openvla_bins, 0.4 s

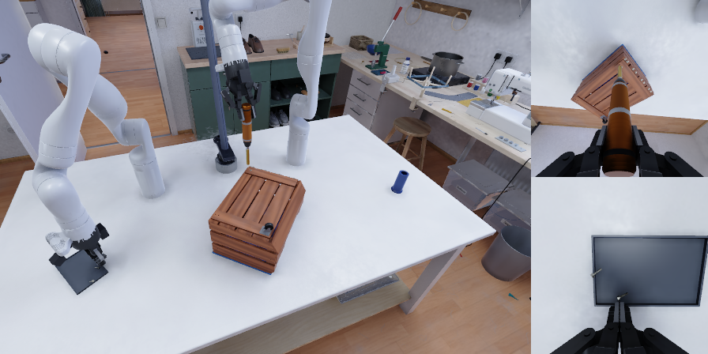R -521 260 871, -3 76 64, -79 -41 46, 0. L -59 -206 874, 21 95 24, 88 -29 38, 31. Camera 807, 3 -77 -64

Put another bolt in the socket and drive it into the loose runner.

123 132 124 128 128 128 0 128 128 128 128 128 128 3
